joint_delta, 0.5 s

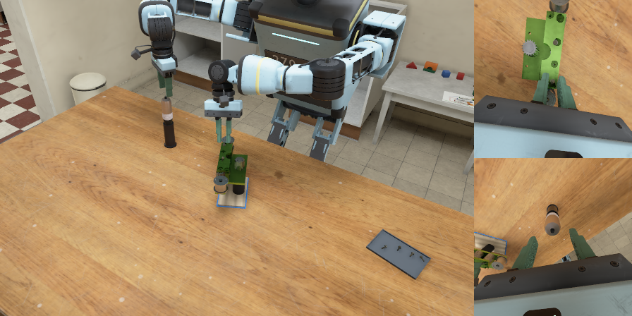R joints 135 65 -108 114 -81 88 -103, 443 -339 238, 0 -1 -100, -49 -87 1, 59. L joints 115 -4 -97 82 -106 93 108, 501 -57 171, 28 21 -94, 38 -92 -9, 17. Torso joints 429. Base. Camera 1325 487 861, -68 -41 -61, -53 85 3

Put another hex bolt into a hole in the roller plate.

L488503499493497488502497
